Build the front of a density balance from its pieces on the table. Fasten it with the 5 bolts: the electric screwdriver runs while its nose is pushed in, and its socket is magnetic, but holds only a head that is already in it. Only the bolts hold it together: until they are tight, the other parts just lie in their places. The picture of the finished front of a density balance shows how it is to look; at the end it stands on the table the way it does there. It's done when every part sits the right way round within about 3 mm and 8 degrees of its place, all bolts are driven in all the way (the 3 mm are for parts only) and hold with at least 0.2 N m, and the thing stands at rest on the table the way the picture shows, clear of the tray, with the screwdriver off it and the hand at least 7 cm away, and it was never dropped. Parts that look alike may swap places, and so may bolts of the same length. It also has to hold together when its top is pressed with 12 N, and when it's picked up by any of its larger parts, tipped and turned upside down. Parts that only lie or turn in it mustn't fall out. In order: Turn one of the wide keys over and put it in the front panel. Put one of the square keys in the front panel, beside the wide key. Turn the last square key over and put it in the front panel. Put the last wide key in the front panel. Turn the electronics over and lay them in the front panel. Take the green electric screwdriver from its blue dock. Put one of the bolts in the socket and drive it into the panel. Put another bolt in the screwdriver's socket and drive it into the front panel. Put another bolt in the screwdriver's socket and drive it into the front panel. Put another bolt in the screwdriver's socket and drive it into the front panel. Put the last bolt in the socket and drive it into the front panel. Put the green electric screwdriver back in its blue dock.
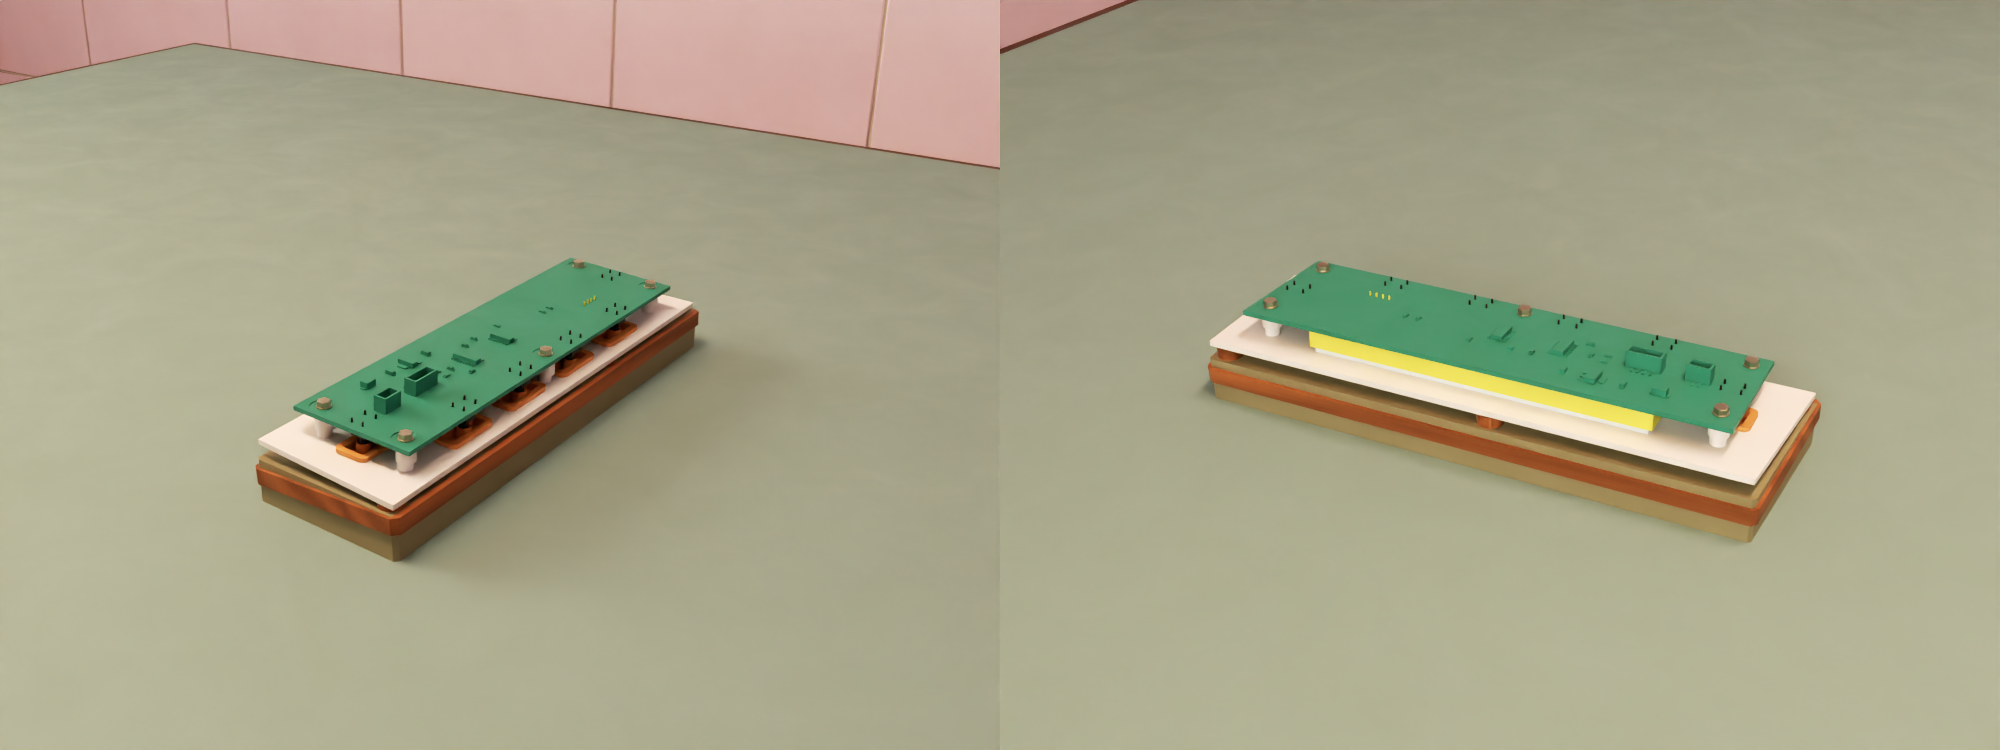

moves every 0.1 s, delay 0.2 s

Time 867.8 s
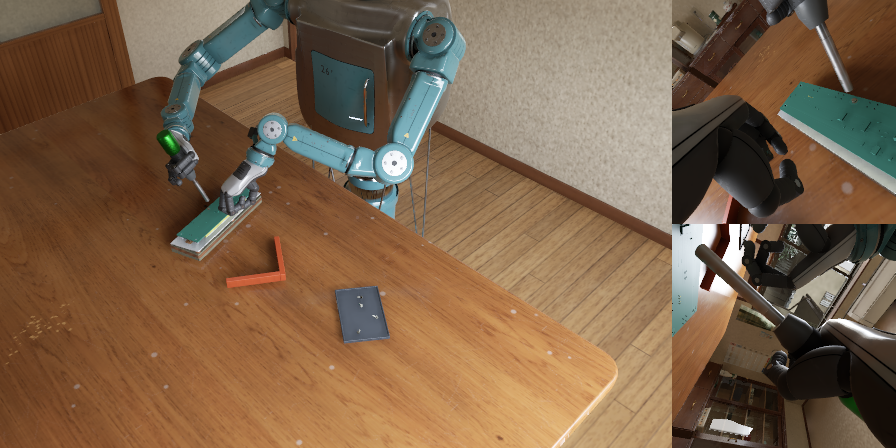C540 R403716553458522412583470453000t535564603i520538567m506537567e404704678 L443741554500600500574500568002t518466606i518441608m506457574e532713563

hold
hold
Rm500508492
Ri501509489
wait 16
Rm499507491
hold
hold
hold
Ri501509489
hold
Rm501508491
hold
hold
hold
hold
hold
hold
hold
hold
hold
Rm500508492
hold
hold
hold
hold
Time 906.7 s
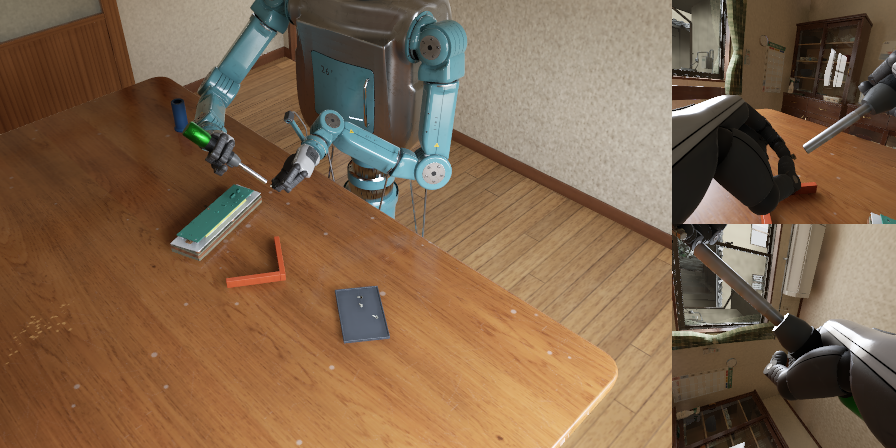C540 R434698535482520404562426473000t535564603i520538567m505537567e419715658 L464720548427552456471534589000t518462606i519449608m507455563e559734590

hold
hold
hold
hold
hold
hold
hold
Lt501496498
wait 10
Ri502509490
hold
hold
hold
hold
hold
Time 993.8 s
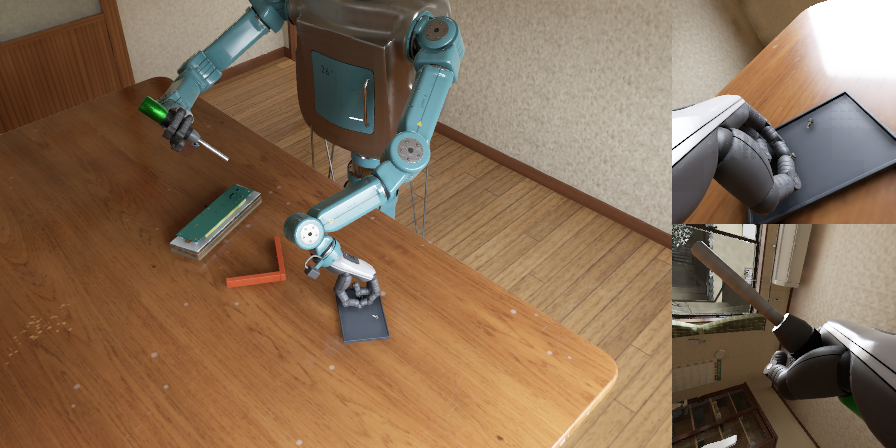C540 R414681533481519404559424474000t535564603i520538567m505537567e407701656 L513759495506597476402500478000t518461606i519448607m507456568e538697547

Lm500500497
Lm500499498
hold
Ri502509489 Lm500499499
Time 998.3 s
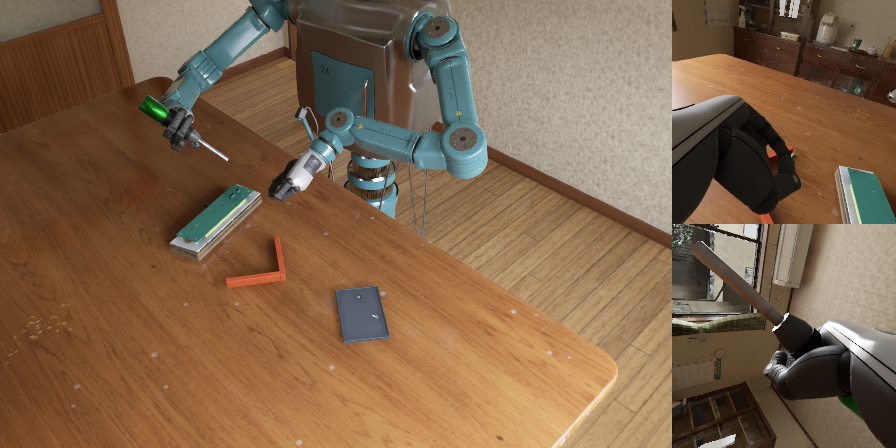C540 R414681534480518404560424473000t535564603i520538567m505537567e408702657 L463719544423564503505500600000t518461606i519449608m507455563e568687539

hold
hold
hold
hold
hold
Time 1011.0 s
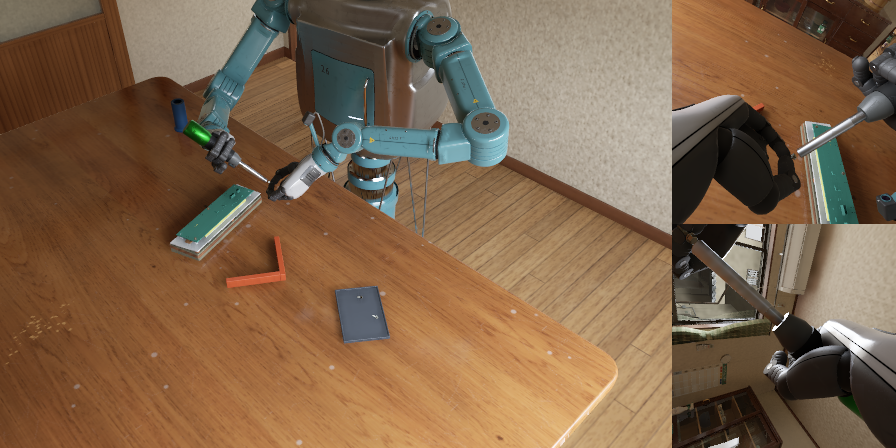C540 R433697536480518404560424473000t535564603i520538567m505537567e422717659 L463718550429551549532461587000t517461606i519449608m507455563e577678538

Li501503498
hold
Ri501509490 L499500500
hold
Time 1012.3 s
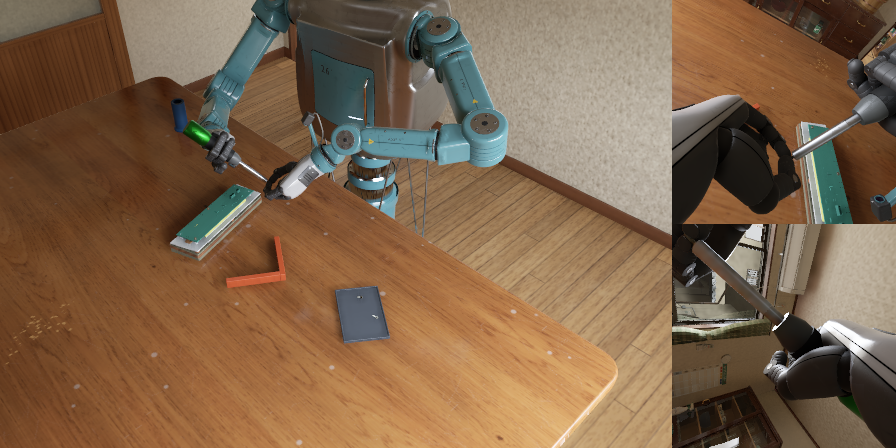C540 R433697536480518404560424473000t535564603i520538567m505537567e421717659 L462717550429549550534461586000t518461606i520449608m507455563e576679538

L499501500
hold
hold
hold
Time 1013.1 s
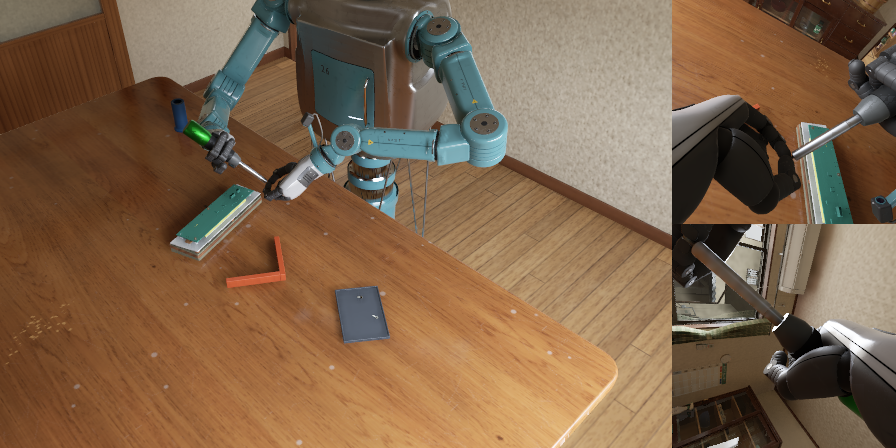C540 R433697536480518404560424473000t535564603i520538568m505537567e422717659 L461717550429549550534461586000t518461606i520449608m507455563e576679538

hold
L501500500
L502501500t501496498
L504503500
L506505500
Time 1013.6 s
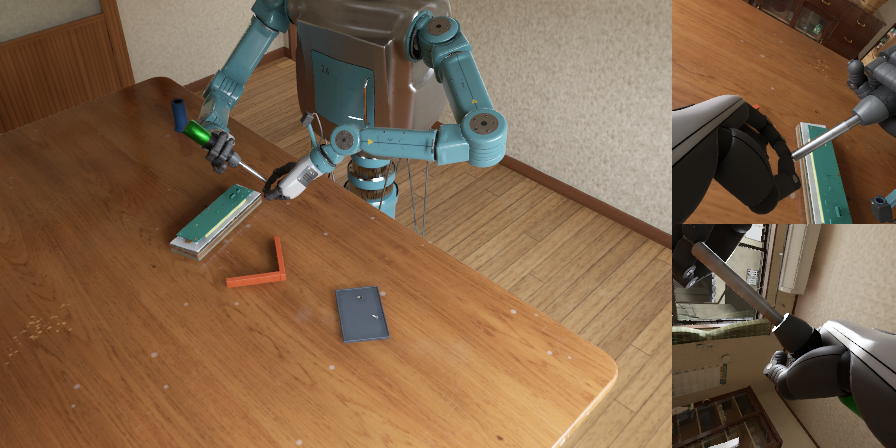C540 R433697536480518404560424473000t535564603i520538567m505537567e421717659 L461717550429549550534461586000t518461606i520449608m507455563e576679538

L507506500
L506504500t501496498e505498500
L503503500t500497499i500503499
hold
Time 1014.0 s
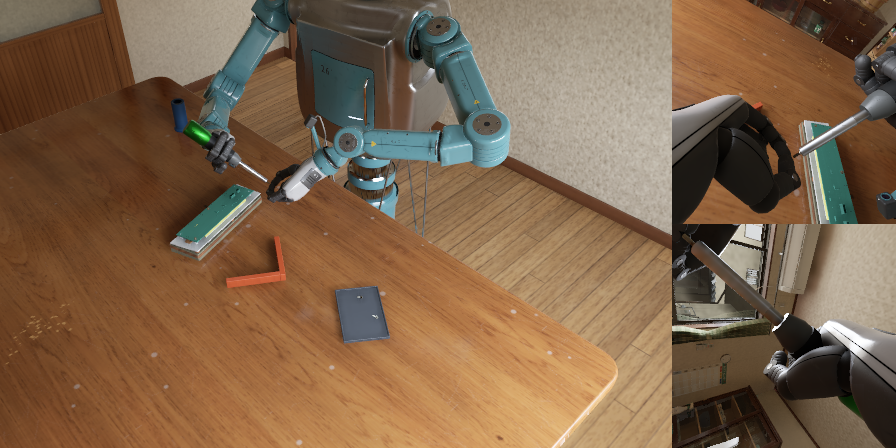C540 R433697536480518404560424473000t535564603i520538567m505537567e422717659 L463719550429549550534461586000t518460606i520450607m507455563e578679538

Lt500497498
Lt500496498
hold
hold
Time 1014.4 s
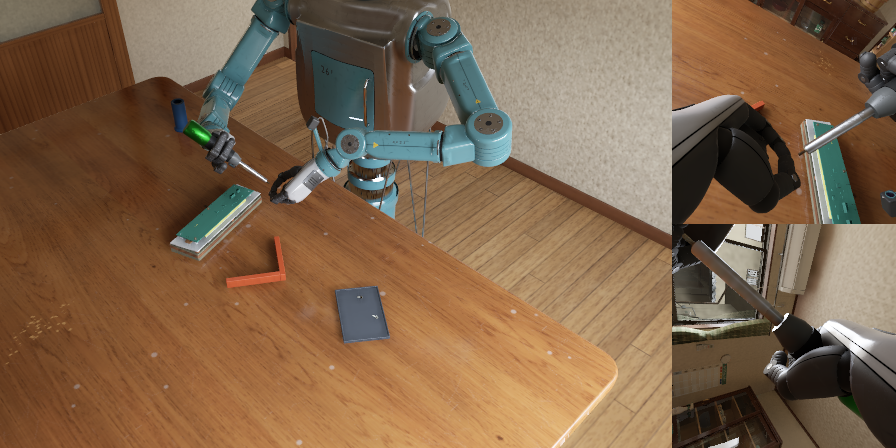C540 R433697536480518404560424473000t535564603i520538567m505537567e421717659 L464720550429549550534461586000t518460606i519450607m507455563e579679538

Li501503498
hold
hold
hold
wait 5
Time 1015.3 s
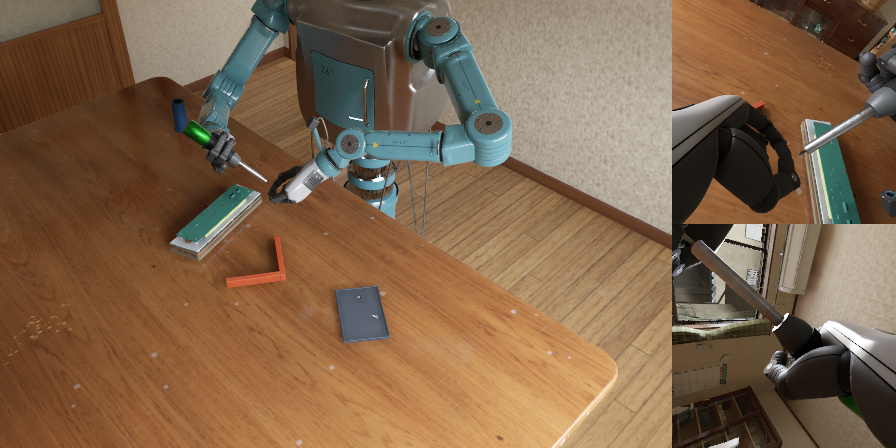C540 R433697536480518404560424473000t535564603i520538567m505537567e421717659 L464720550429549550534461586000t518460606i520450607m507455563e579679538

hold
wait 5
Ri501510490
hold
hold
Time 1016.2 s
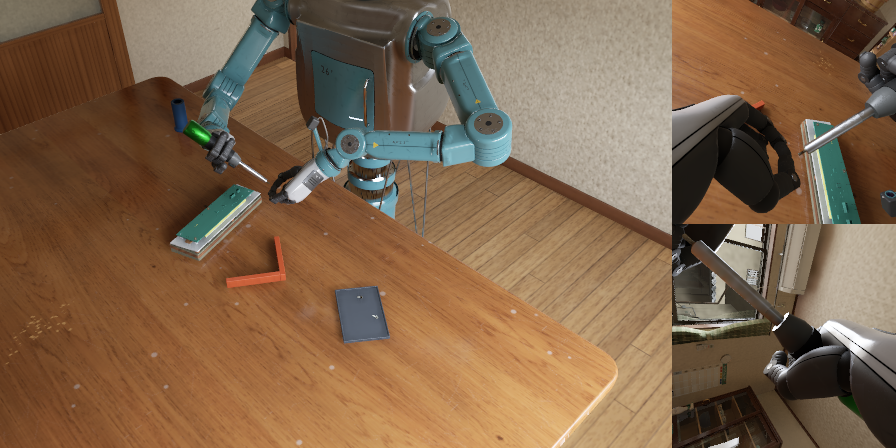C540 R433697536480518404560424473000t535564603i520538567m505537567e421717659 L464720550429549550534461586000t518460606i520450607m507455563e579679538

hold
hold
hold
hold
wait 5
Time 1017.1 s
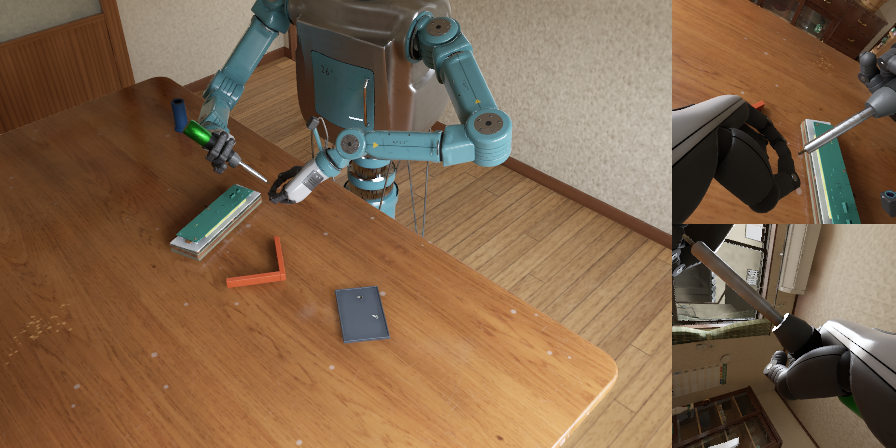C540 R433697536480518404560424473000t535564603i520538568m505538567e421717659 L464720550429549550534461586000t518460606i520450607m507455563e579679538

hold
Ri502509490
hold
hold
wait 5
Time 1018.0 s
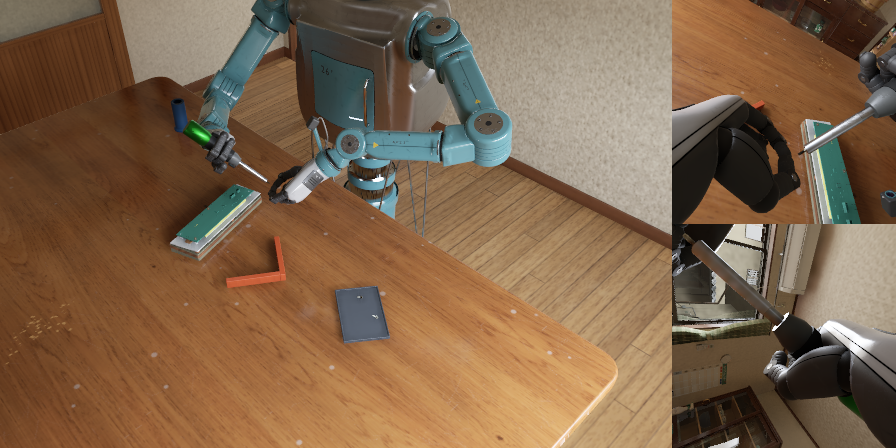C540 R433697536480518404560424473000t535564603i520538568m505537567e421717659 L464720550429549550534461586000t518460606i520450607m507455563e579679538

Ri501509489
hold
hold
hold
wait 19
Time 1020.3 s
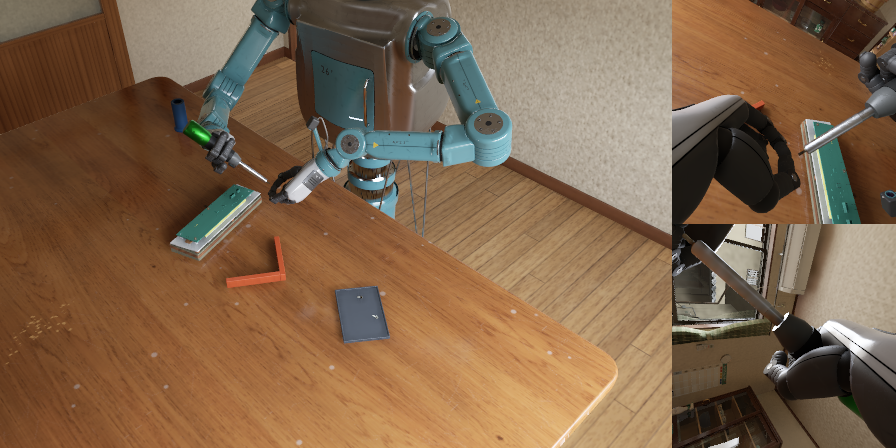C540 R433697536480518404560424473000t535564603i520538567m505537567e421717659 L464720550429549550534461586000t518460606i520450607m507455563e579679538

R500499501 L501500500
R497498505501500502500 L507503500498501499500
R493497511501501506500 L512507500496503497500
R493499518501501511500 L510510505491506494500t500497499i500501499m500501502
R496504524501500514500 L502510512486509491500t500499499i500498500m499502507
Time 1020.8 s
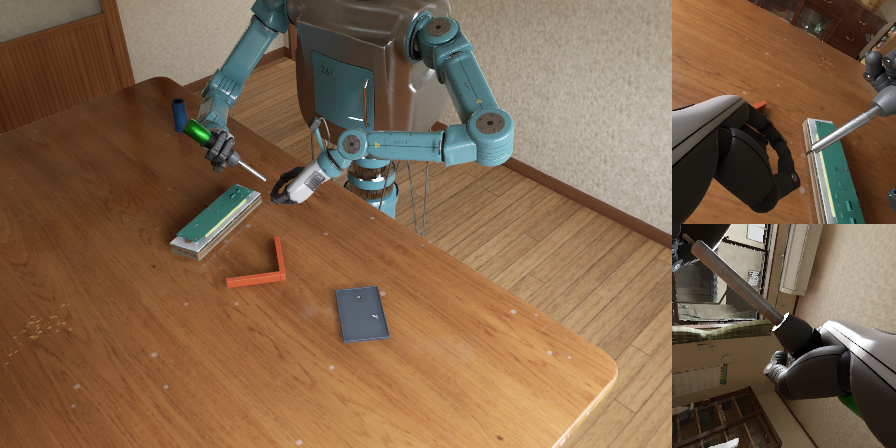C540 R432697537479518404562426473000t535564603i520538567m505537567e420717660 L466721550430551550534462586000t518460606i520450607m507455563e580679538

R497508528502500516500 L495511519483512488500t500505500i499491501m499500508
R497508529502500517500 L490512523480514486500t500506500i499491501m499499508
R497508529502500517500i501510490 L488514525479515485500i498493501m500500506e456494494
R498508529501500517500 L487514526478515485500
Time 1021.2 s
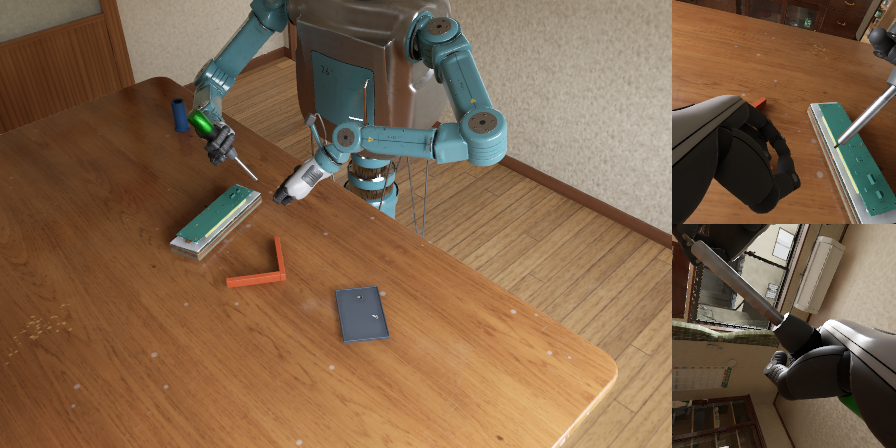C540 R430698548475514404576441472000t535564603i520538567m505537567e414714669 L467726556446570547542475587000t518461606i520445608m506456570e576678537

R497508529501500517500 L486514526478515485500
R497509529502500517500 L485515526479514485500
R497508529502500517500 L485515526479514485500e442494510
R497508529502500517500m501507491 L486515525479514486500
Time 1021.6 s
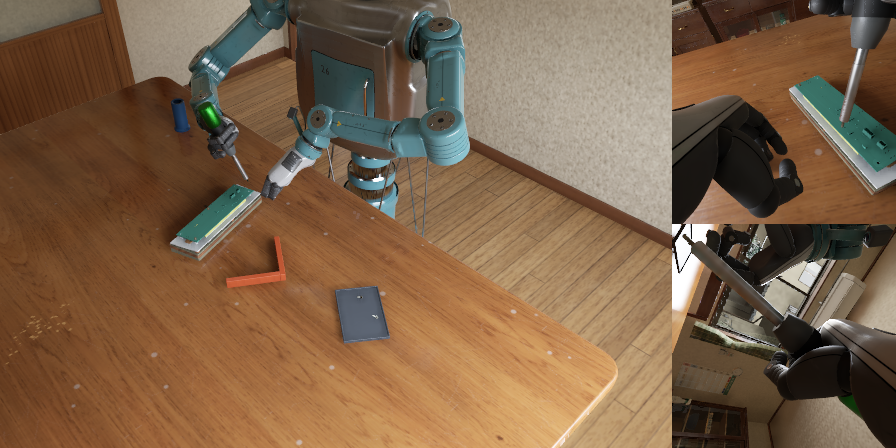C540 R429702561472507404588463471000t535564603i520538568m505538567e409710682 L462733566473592529557491581002t518465606i518440608m506457574e556676536

R498508528501500516500 L487512523482513488500
R499509525501501514500 L489511520485510490500
R499511517501501510500 L494506512491506494500
R499512511501500507500i501509490
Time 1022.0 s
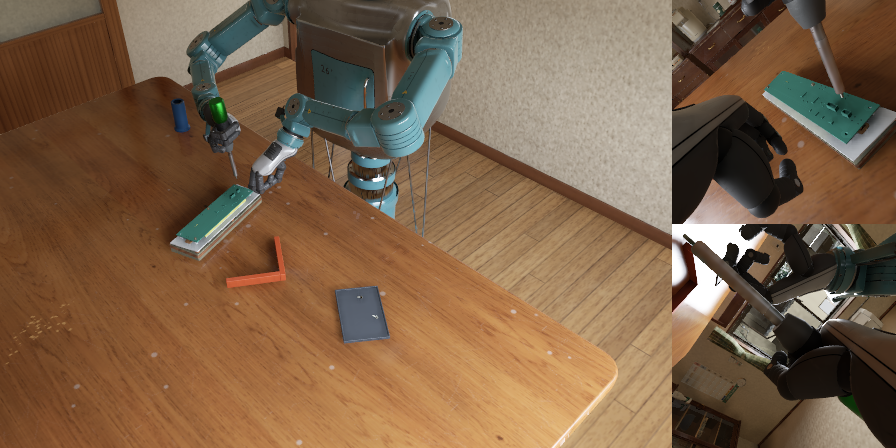C540 R427705573470501405595486470000t535564603i520538567m506537566e406705695 L457740575496600505572499570002t518465606i518440608m506457574e532675541

R499512505m500508492
R500512502 L500500500500500500500
R500508500
hold
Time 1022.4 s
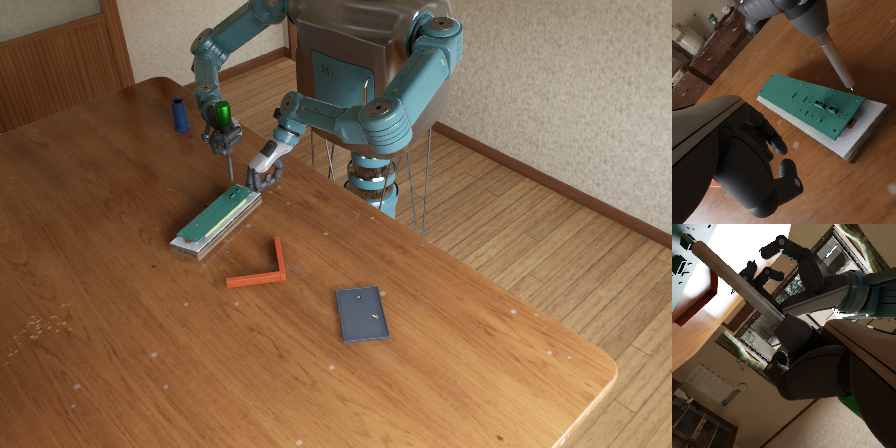C540 R427710577470499405595495470000t535564603i520538567m506537567e408705701 L456741577500600500574500567002t518465606i518440608m506457574e526674544

hold
hold
Rm500508492
hold
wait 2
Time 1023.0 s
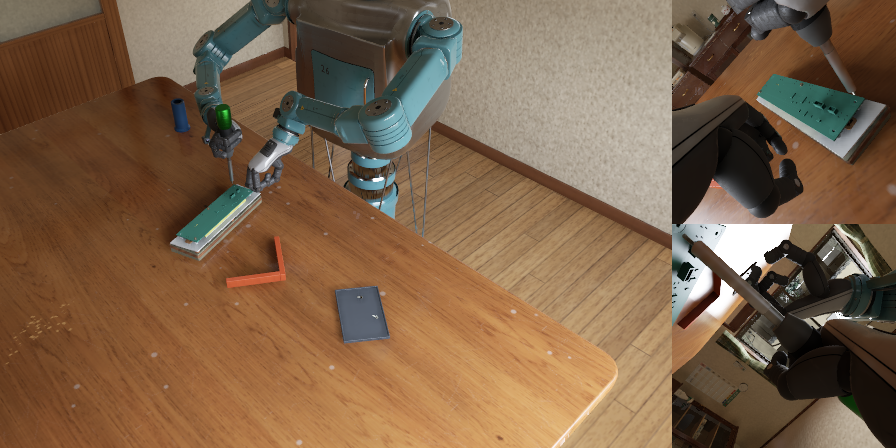C540 R427712577470499405595494470000t535564603i520538567m506537567e409707701 L456741577500600500574500567002t518465606i518440608m506457574e526674544

hold
Ri502509489
hold
Rm499508492
hold
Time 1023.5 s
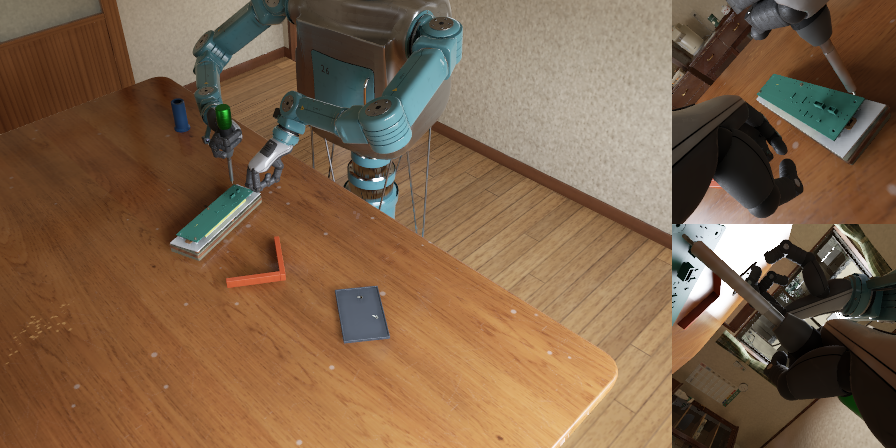C540 R427712577470499405595494470000t535564603i520538567m506538567e409707701 L456741577500600500574500567002t518465606i518440608m506457574e526674544

hold
hold
hold
Rm500508492
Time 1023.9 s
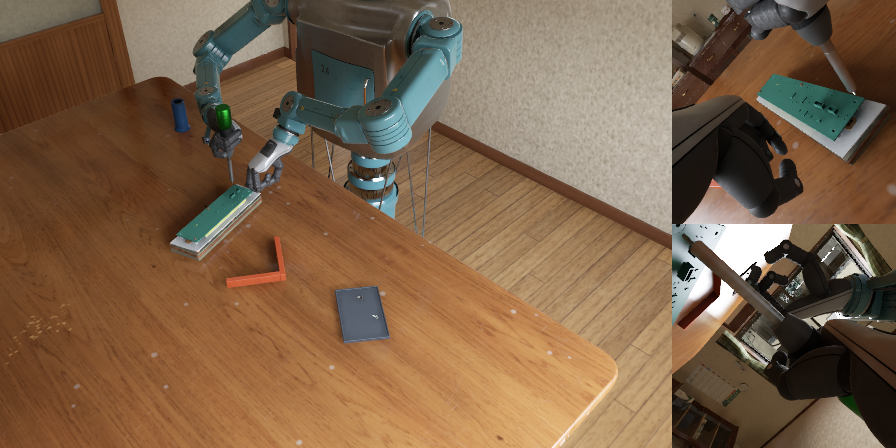C540 R427712577470499405595494470000t535564603i520538567m505537567e409707701 L456741577500600500574500567002t518465606i518440608m506457574e526674544

hold
Rm501508492
Ri501509490
hold
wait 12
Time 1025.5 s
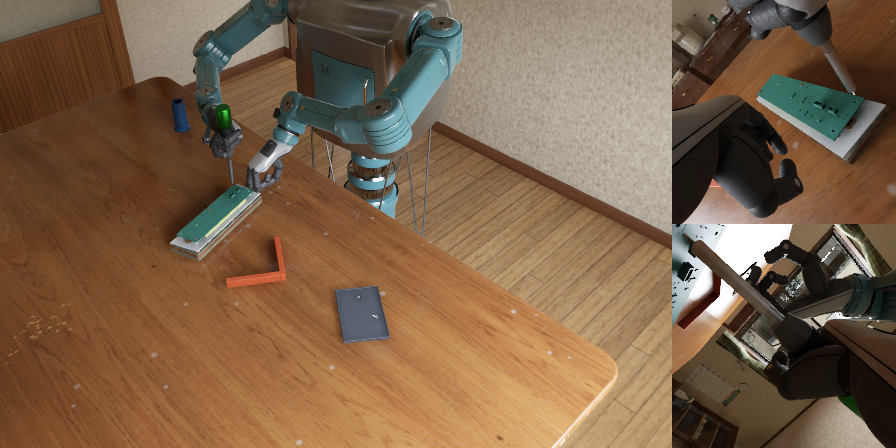C540 R427712577470499405595494470000t535564603i520538567m506537567e409707701 L456741577500600500574500567002t518465606i518440608m506457574e526674544

hold
Rm499508492
hold
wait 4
Ri501509490m501508492
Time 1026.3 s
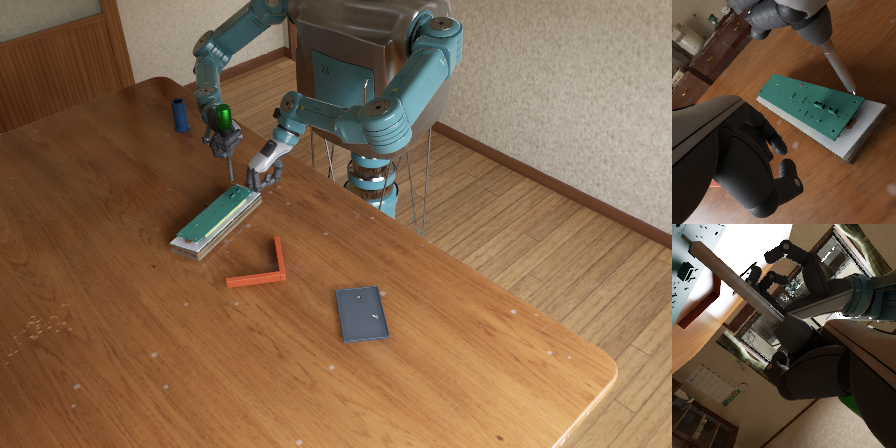C540 R427712577470499405595494470000t535564603i520538567m505538567e409707701 L456741577500600500574500567002t518465606i518440608m506457574e526674544

hold
hold
hold
hold
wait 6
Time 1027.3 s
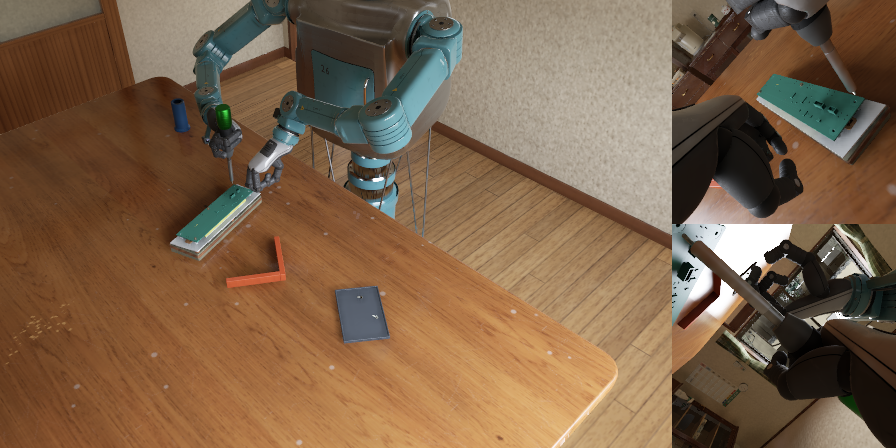C540 R427712577470499405595494470000t535564603i520538567m506538567e409707701 L456741577500600500574500567002t518465606i518440608m506457574e526674544

hold
hold
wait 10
Rm500507491
hold
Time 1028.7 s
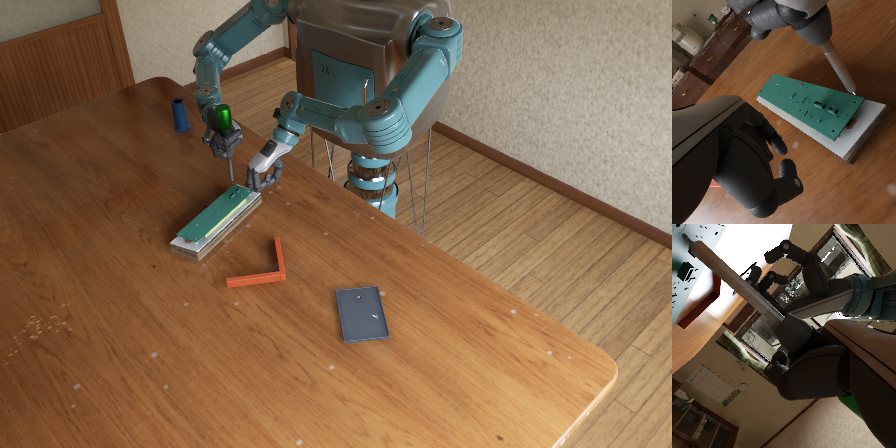C540 R427712577470499405595494470000t535564603i520538567m506537567e409707701 L456741577500600500574500567002t518465606i518440608m506457574e526674544

hold
R501500500
R502501499
R504502499
R503503499
R503503499m500508492
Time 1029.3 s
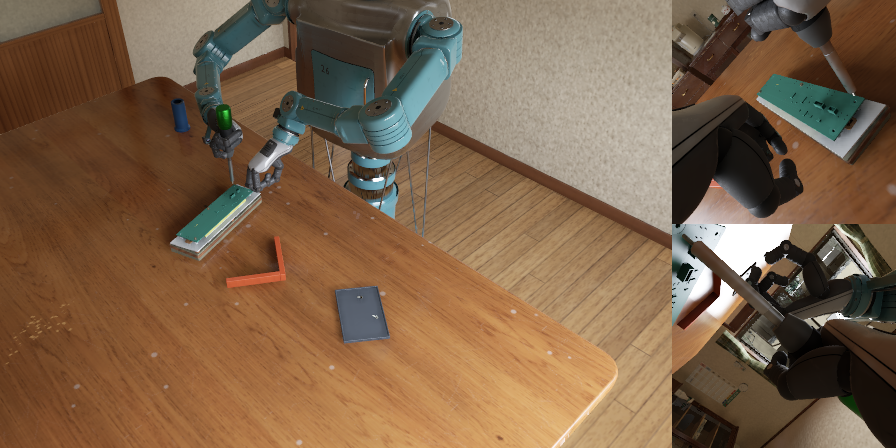C540 R427712577470499405595494470000t535564603i520538567m505537566e409707700 L456741577500600500574500567002t518465606i518440608m506457574e526674544

R501503500
hold
R500500500
hold
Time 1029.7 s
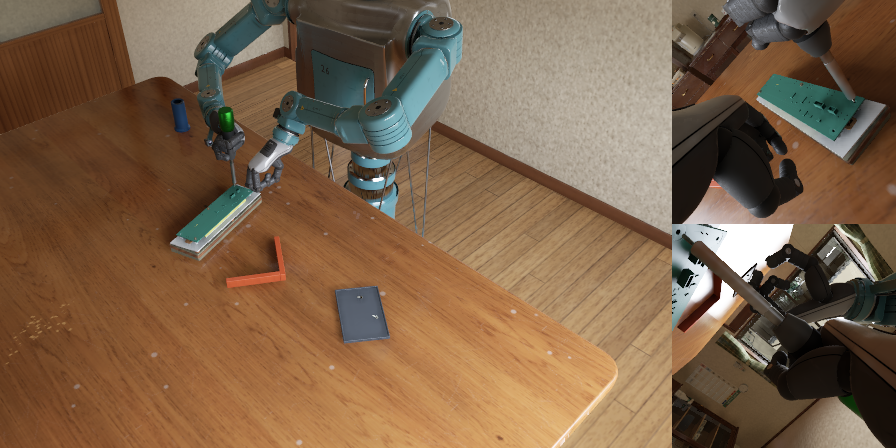C540 R428714576470499405595494470000t535564603i520538567m505537566e410708700 L456741577500600500574500567002t518465606i518440608m506457574e526674544

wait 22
Ri502509490m500508493
hold
hold
Rm500508492
hold
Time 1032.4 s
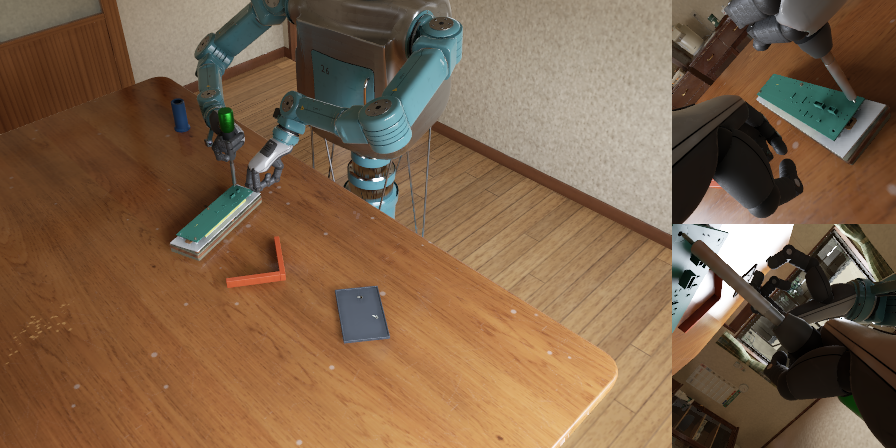C540 R428714576470499405595494470000t535564603i520538567m505538567e410709700 L456741577500600500574500567002t518465606i518440608m506457574e526674544

hold
hold
hold
Ri501509489
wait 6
R500500500m500507491
R500501500
hold
hold
R500501500
hold
hold
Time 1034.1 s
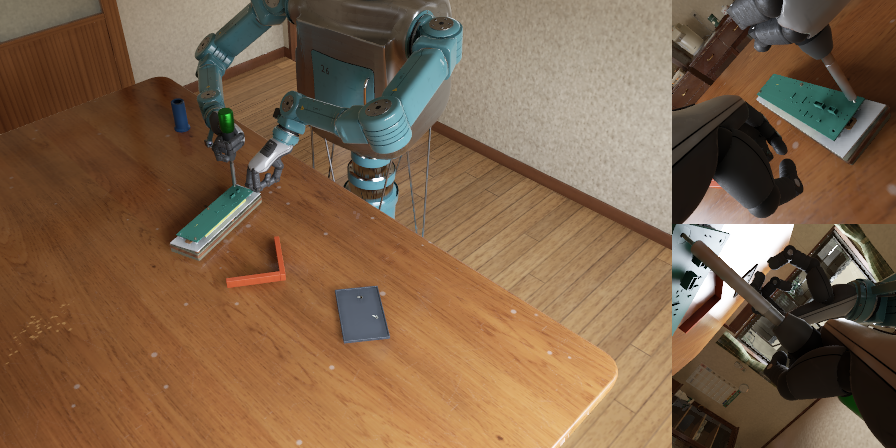C540 R428714576470499405595494470000t535564603i520538567m505537566e410709700 L456741577500600500574500567002t518465606i518440608m506457574e526674544

R500500501
Rm500508492
R500501500
R500501500
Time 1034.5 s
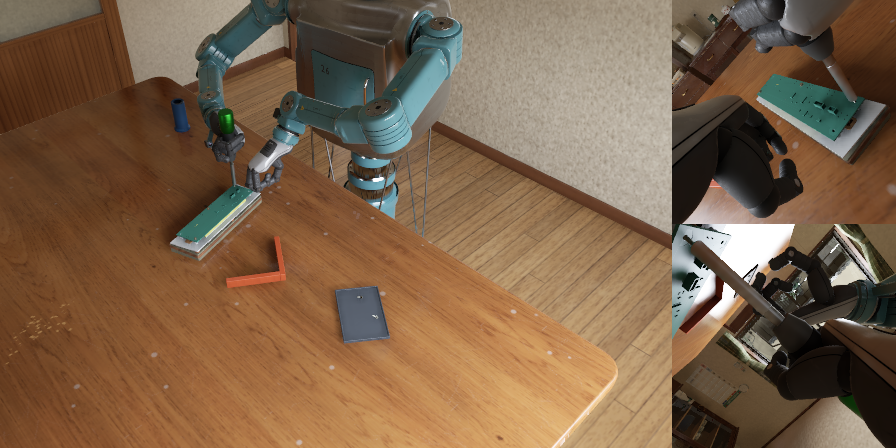C540 R428715576470499405595494470000t535564603i520538567m505537566e411709700 L456741577500600500574500567002t518465606i518440608m506457574e526674544

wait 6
Ri501510490
hold
hold
Rm501508492
hold
hold
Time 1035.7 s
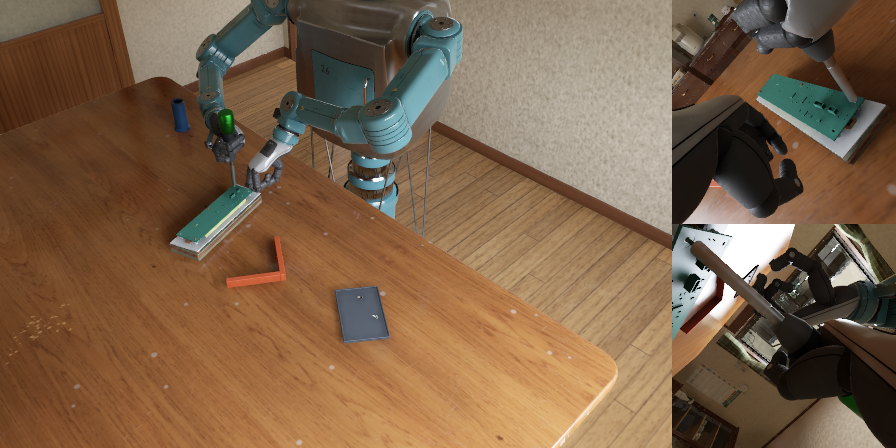C540 R428715576470499405595494470000t535564603i520538567m506538567e411709700 L456741577500600500574500567002t518465606i518440608m506457574e526674544

hold
hold
Rm500508492
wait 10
Rm499508492
hold
hold
Ri501509489m500508492
hold
hold
hold
Rm501508492
hold
Ri502509490
hold
hold
hold
hold
hold
R500500500
R500502500
R500503500
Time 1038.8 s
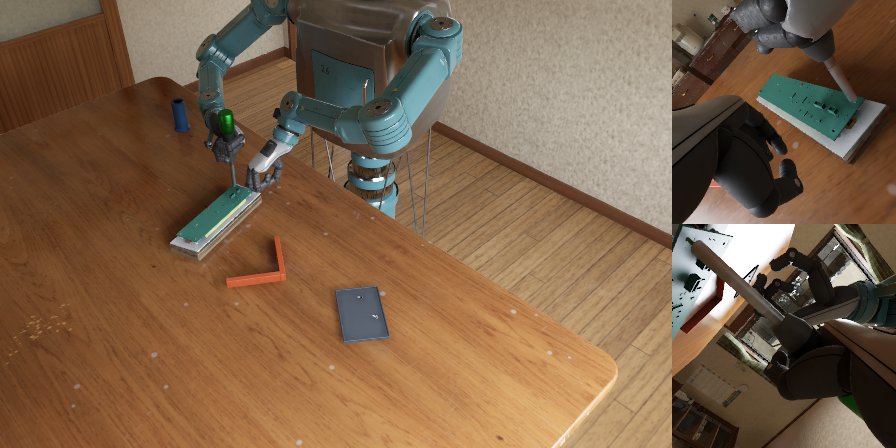C540 R428715576470499405595495470000t535564603i520538567m506538567e411709700 L456741577500600500574500567002t518465606i518440608m506457574e526674544

R500503500m500508492
R500504500
hold
R500503501
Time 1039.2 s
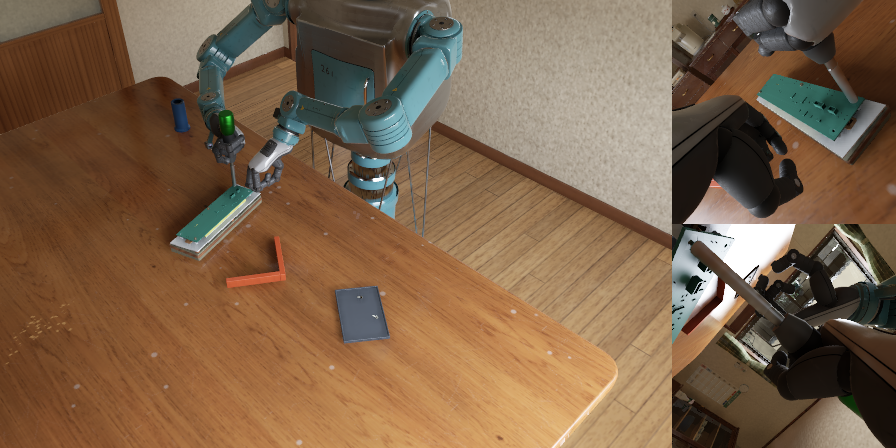C540 R428716576470499405595494470000t535564603i520538567m506538567e411710700 L456741577500600500574501567002t518465606i518440608m506457574e526674544

R500503501
R500504500i501509489
hold
hold
R500503501
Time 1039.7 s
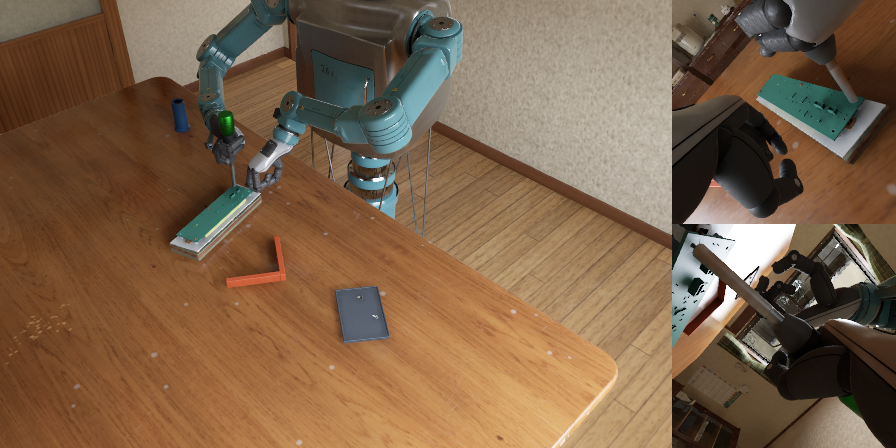C540 R428716576470499405595494470000t535564603i520538567m506538567e411710700 L456741577500600500574500567002t518465606i518440608m506457574e526675544

hold
R500504501
hold
hold
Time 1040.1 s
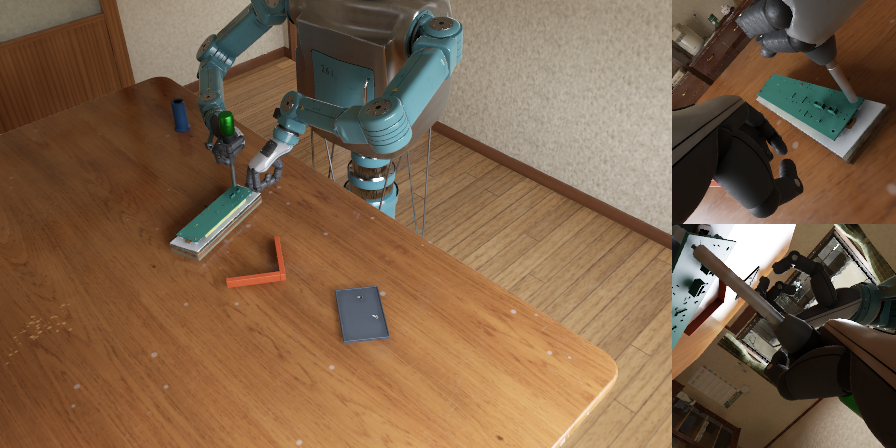C540 R428716576470499405595494470000t535564603i520538567m505538567e411710700 L456741577500600500574500567002t518465606i518440608m506457574e526675544

hold
hold
hold
R500504500
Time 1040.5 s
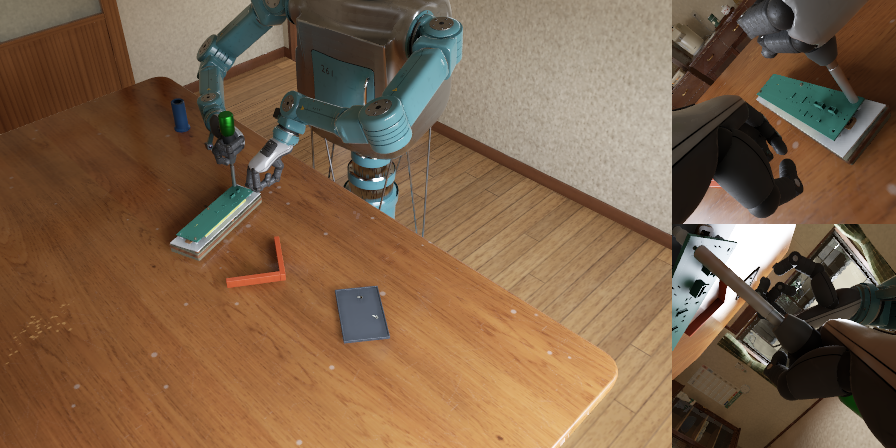C540 R428716576470499405595494470000t535564603i520538567m505538567e411710700 L456741577500600500574500567002t518465606i518440608m506457574e526674544

hold
hold
hold
hold
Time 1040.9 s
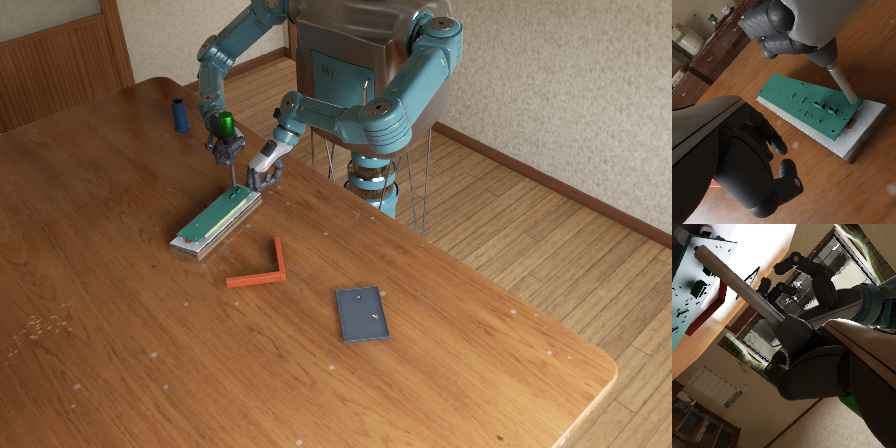C540 R428717576470499405595494470000t535564603i520538567m505538567e412710700 L456741577500600500574501567002t518465606i518440608m506457574e526674544

hold
hold
R501504500
hold
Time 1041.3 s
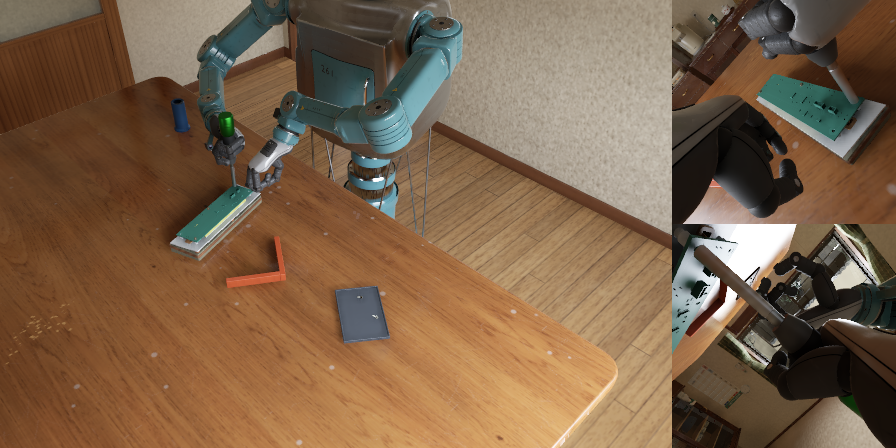C540 R428717576470500405595494470000t535564603i520538567m505538567e412710700 L456741577500600500574501567002t518465606i518440608m506457574e526674544

R500503501m500507491
R500503501
hold
hold
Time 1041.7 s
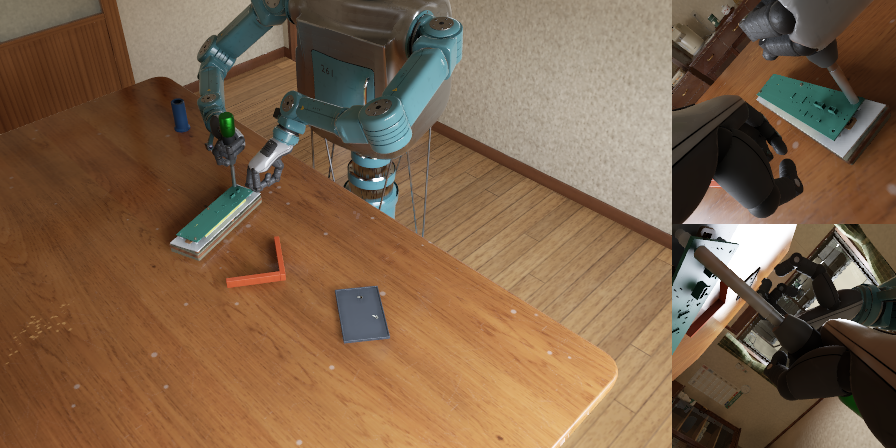C540 R428717576470500405595494470000t535564603i520538567m505538567e412710700 L456741577500600500574501567002t518465606i518440608m506457574e526674544

Rm500508492
hold
hold
R500503500
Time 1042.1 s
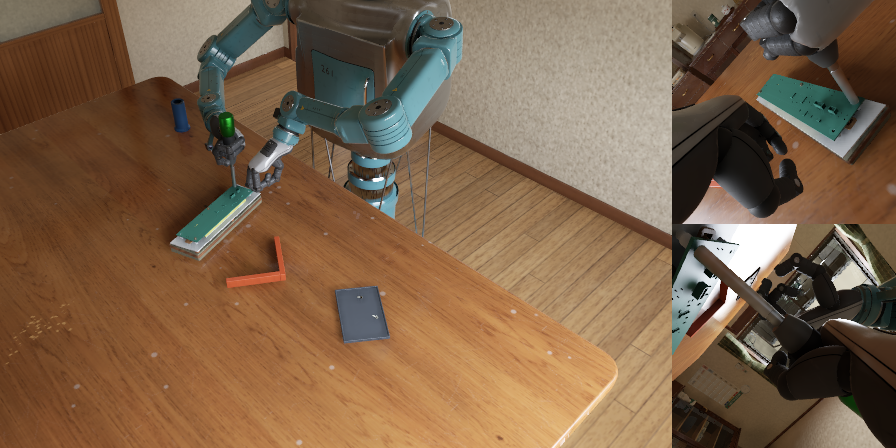C540 R428717576470500405595494470000t535564603i520538567m505537566e412710700 L456741577500600500574500567002t518465606i518440608m506457574e526674544

hold
Re502504501
Re502503501
Re503503501
